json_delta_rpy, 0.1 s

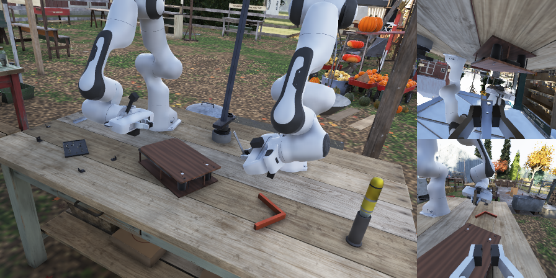R 483 -100 221, -8 100 -2, 99 9 8, 11. L 382 256 166, -10 -89 -44, 98 -1 -21, 13. Camera 1263 511 648, -82 -38 -43, -45 89 8

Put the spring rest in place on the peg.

{"right": {"position": {"x": -0.4, "y": 7.7, "z": 0.6}, "rotation": {"roll": 0.9, "pitch": 1.3, "yaw": 0.4}}, "left": {"position": {"x": 9.6, "y": -21.0, "z": 2.0}, "rotation": {"roll": -2.3, "pitch": -0.7, "yaw": -0.5}, "grip": 0.04}}
